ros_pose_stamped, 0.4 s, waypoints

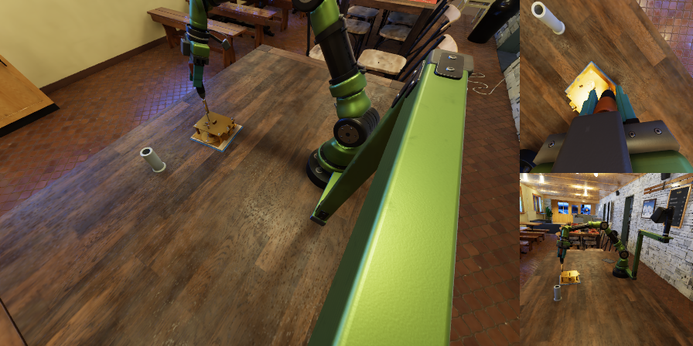R 547 50 200, 18 29 -94, 87 -50 1, 34. Camera 18 441 534, 30 -46 -83, -84 -55 0
pose: {position: {x: 0.5475, y: 0.0498, z: 0.2005}, orientation: {x: -0.851, y: -0.494, z: -0.155, w: 0.083}}
gripper: {position: 0.0336}

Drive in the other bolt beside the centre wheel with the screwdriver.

pose: {position: {x: 0.5475, y: 0.0501, z: 0.1934}, orientation: {x: -0.851, y: -0.494, z: -0.155, w: 0.083}}
gripper: {position: 0.0000}
